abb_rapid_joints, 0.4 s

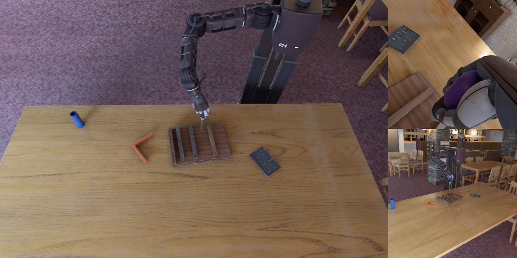R joints 82 73 -96 83 120 -51 -41, 489 -342 250, -11 11 -99, 76 65 -1, 21, tips 13 23 104, 20 54 105, 5 58 104, -8 36 47, -18 35 43. Torso joints 757. Base. Camera 1159 -260 1180, -52 -10 -85, -22 98 2
MoveAbsJ [82.0,73.0,-96.0,83.4,120.0,-50.9,-40.9], vmax, fine, tool0;
g_MoveTo 21.2;
Set_thumb [13.3,22.6,104.2];
Set_index [20.0,54.5,104.7];
Set_middle [4.8,58.5,104.4];
Set_ring [-8.2,36.0,47.0];
Set_little [-17.9,34.8,43.0];
Set_torso [757.4];
Set_base [0.0,0.0,0.0];

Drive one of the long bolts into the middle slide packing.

MoveAbsJ [76.2,75.4,-93.1,72.8,127.8,-54.8,-55.0], vmax, fine, tool0;
g_MoveTo 6.3;
Set_thumb [13.6,36.7,100.2];
Set_index [19.0,48.1,102.7];
Set_middle [4.6,50.0,101.8];
Set_ring [-8.2,36.1,46.8];
Set_little [-17.6,34.8,43.0];
